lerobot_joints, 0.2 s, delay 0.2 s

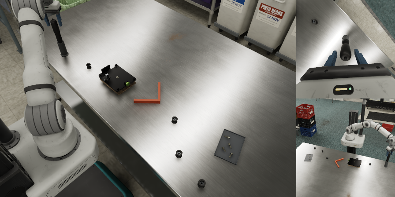R joints -58 51 54 0 75 16, 433 593 210, 0 0 -100, -67 74 0, 56. Torso joints 460. Base. Camera -43 -594 923, 47 46 -75, 70 -72 -1
{"j1.pos": -57.9, "j2.pos": 50.8, "j3.pos": 54.4, "j4.pos": -0.2, "j5.pos": 74.9, "j6.pos": 15.6, "grip.pos": 51, "t1.pos": 460.3, "forward.pos": 0.0, "left.pos": 0.0, "turn_left.pos": 0.0}

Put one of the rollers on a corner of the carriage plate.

{"j1.pos": -57.6, "j2.pos": 48.9, "j3.pos": 48.5, "j4.pos": -0.2, "j5.pos": 82.8, "j6.pos": 16.3, "grip.pos": 40, "t1.pos": 460.3, "forward.pos": 0.3, "left.pos": 0.0, "turn_left.pos": 0.0}
